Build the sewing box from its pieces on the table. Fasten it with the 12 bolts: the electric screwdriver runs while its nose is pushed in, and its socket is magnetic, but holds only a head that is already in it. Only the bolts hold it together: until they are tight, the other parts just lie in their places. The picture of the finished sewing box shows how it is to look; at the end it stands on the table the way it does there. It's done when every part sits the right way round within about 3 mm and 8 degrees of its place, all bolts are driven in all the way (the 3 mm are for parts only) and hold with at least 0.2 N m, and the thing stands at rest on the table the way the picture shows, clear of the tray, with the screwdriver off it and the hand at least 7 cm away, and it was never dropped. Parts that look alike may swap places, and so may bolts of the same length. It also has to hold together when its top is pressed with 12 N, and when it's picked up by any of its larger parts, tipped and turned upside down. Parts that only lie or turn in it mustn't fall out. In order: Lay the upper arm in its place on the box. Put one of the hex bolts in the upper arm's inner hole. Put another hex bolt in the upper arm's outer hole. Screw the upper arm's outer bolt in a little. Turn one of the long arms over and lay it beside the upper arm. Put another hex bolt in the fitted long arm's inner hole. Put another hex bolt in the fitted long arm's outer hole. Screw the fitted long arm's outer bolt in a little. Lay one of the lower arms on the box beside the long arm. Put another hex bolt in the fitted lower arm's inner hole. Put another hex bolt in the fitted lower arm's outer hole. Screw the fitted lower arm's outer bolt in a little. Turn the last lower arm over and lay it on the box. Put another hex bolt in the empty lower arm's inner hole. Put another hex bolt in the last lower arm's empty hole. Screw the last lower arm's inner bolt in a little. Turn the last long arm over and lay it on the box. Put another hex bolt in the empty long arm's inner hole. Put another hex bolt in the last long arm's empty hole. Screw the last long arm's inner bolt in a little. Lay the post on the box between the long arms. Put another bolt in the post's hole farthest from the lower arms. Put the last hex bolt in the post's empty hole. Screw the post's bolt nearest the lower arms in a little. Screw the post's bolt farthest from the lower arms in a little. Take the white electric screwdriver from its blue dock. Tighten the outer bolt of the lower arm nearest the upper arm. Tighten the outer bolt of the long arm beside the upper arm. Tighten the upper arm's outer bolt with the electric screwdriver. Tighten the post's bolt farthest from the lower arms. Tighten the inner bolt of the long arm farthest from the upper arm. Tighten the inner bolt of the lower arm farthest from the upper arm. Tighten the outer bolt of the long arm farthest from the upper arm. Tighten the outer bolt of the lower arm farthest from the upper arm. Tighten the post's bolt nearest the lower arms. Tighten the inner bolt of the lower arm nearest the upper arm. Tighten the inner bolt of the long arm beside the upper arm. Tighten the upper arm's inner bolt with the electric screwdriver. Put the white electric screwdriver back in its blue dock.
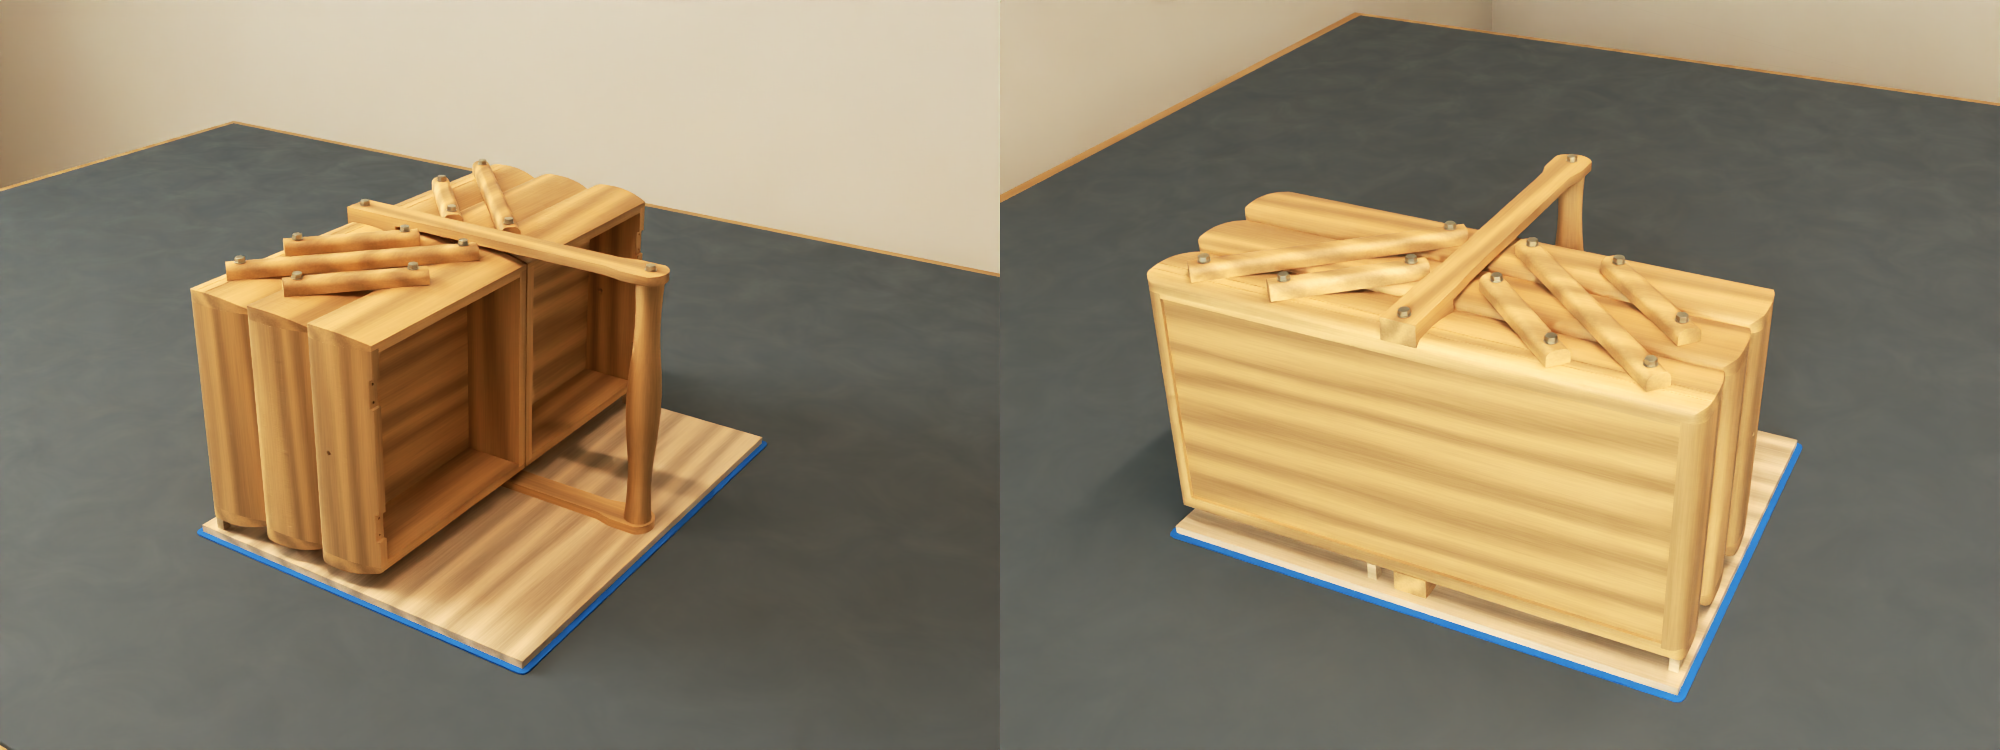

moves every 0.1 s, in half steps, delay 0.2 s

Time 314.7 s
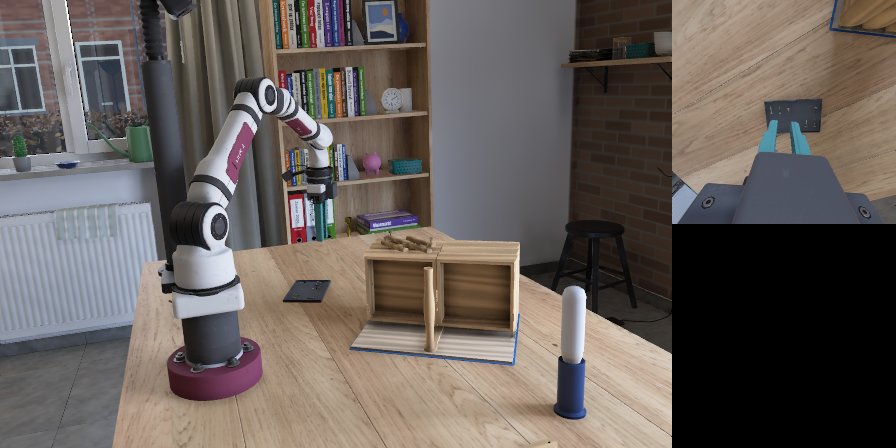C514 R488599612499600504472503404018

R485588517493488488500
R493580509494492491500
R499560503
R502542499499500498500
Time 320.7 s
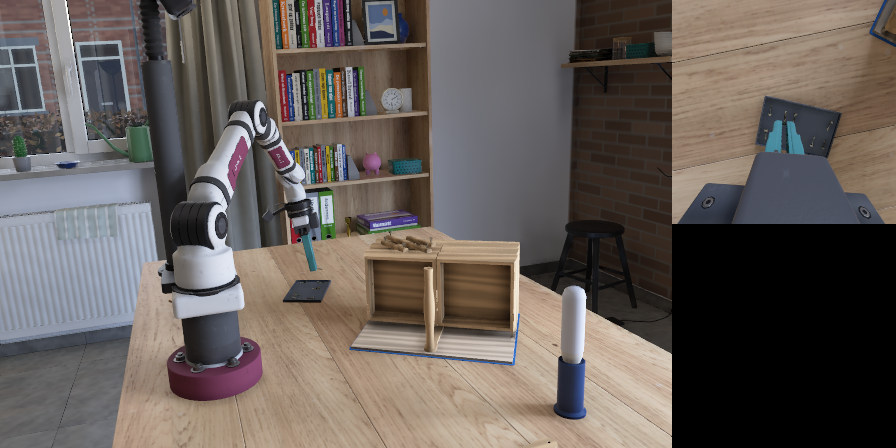C514 R483617616517599496501496400006

R513458484484468491500
R512462482484468491500
R514466482482468492500
R514468480482468492500
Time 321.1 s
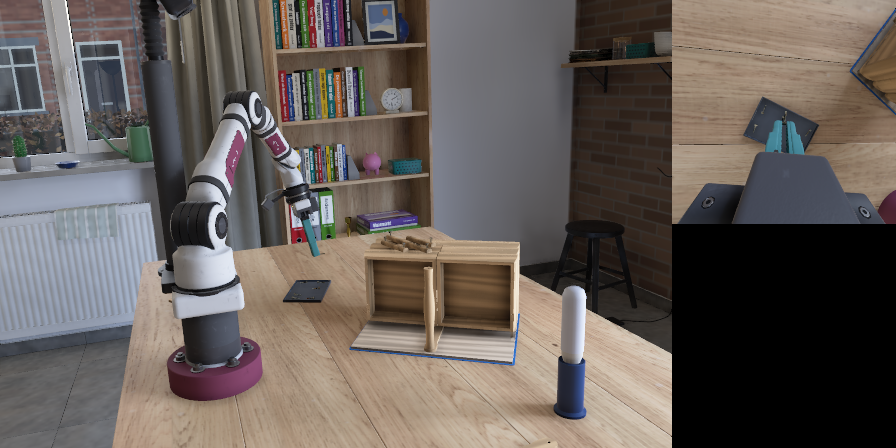C514 R485607613524597492525486404006

R515470479480470493500
R515472477478470494500
R518472476478470494500
R520472475478472494500
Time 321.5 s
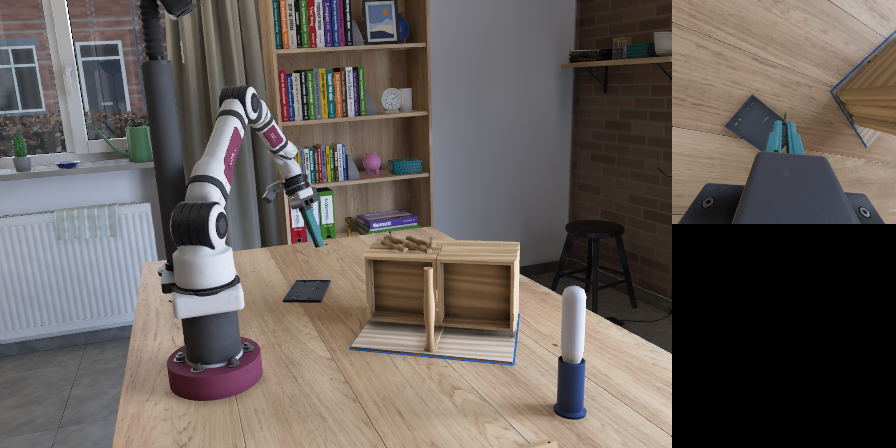C514 R488601609531594486543474414006

R522472474476472494500
R520472475474472495500
R523474476473474496500
R523474476472474494500
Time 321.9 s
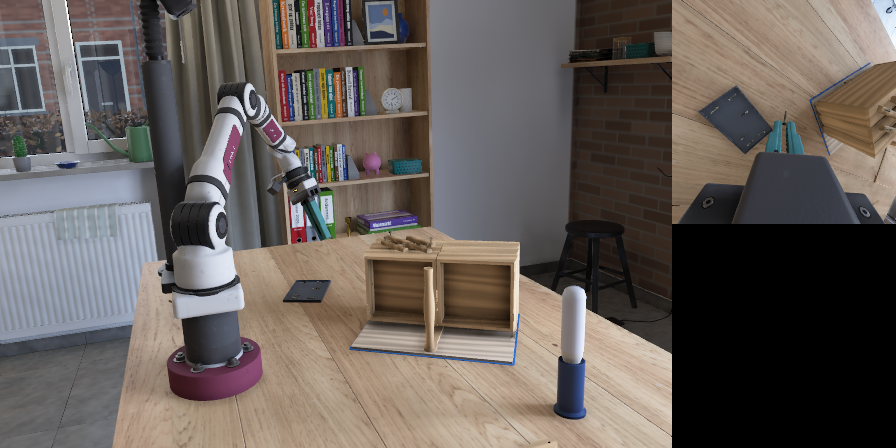C514 R492594603539590478560457433006

R524476473473474496500
R524476473471476496500
R527478475471478496500
R525482477470478499500
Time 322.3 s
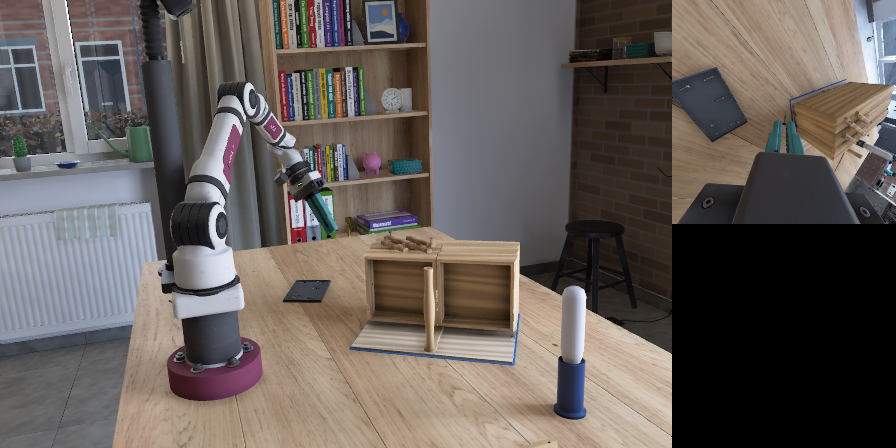C514 R497589598546583469570445455006

R525482477470478499500
R525482475468480500500
R525480475468482502500
R525480475467482502500
